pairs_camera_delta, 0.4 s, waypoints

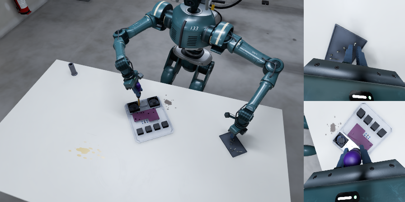R -74 -54 1240, 39 66 64, -30 75 -59, 32. L 485 204 1257, 0 62 78, 82 -45 36, 13. Base. Camera 1136, 0 -62 -78

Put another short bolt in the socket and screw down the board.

R: position x=+0 y=+0 z=+1 rotation rx=-0.2 ry=+0.0 rz=+0.0 grip=-32 | L: position x=+0 y=-3 z=-2 rotation rx=-0.1 ry=+0.0 rz=+0.0 | base forward=+0 left=+0 turn_left=+0.0
